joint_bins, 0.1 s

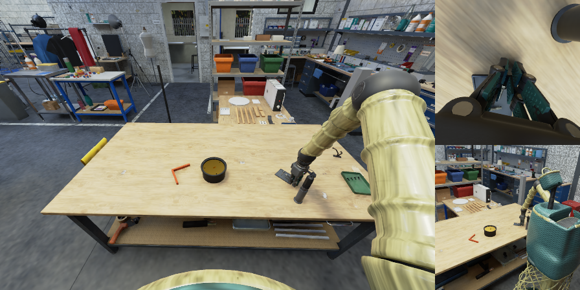R joints 115 20 -5 87 -7 -27 -42, 772 -460 24, 1 0 -100, -48 88 0, 10. Torso joints 704. Base. Camera 136 2 805, 79 2 -61, 3 -100 0

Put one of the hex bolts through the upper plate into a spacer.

129 126 127 129 128 127 129 14 128 128 128 128
